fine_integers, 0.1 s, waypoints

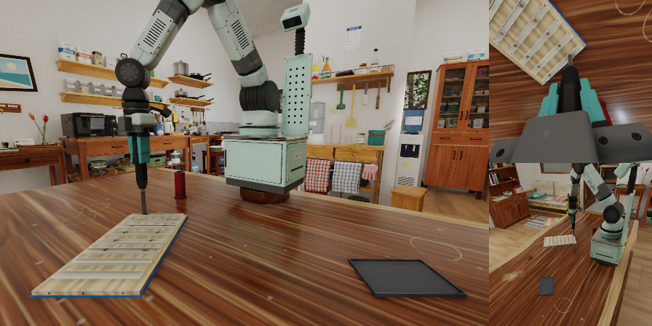R 396 -185 181, 0 1 -100, 3 -100 -1, 28. Camera 739 405 270, -82 -55 -16, -56 83 1
39573,-18546,18110,-31340,-547,20,2845

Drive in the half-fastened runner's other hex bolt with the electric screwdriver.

39109,-17920,18210,-31766,-556,-290,0
